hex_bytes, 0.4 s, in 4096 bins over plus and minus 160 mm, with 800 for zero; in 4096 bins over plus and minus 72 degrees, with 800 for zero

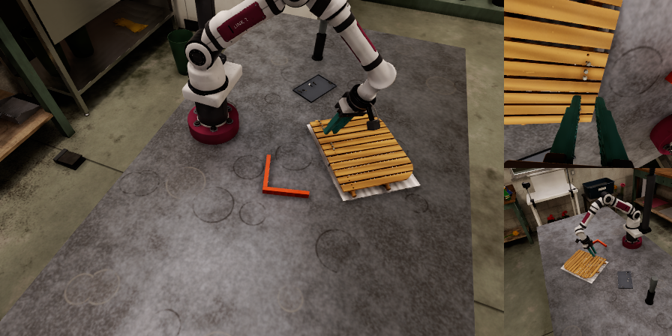R 244 667 659, -26 94 19, -94 -20 -29, 20. Camera 745, 0 79 61, 100 0 0

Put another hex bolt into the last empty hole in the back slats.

40179B886687AAA7B7A63
